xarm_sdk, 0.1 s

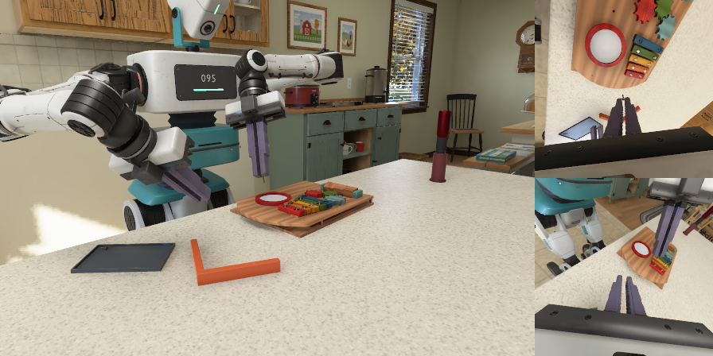R 463 -228 95, -23 71 -66, 83 49 25, 10. L 482 -90 120, 43 -28 -86, 81 53 24, 6. Base. Camera 1026 -543 283, -73 63 -25, 66 75 -2
right.set_servo_cartesian([462.8, -227.9, 95.1, 159.3, -45.0, 135.7])
right.set_gripper_position(64)
left.set_servo_cartesian([481.6, -89.8, 120.2, 164.5, 27.1, 116.1])
left.set_gripper_position(41)
base.move(0.0, 0.0, 0.0)

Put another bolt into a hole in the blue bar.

right.set_servo_cartesian([440.3, -279.5, 85.2, 170.5, -31.4, 125.6])
right.set_gripper_position(65)
left.set_servo_cartesian([507.0, -48.6, 111.3, 169.5, 26.9, 121.9])
left.set_gripper_position(36)
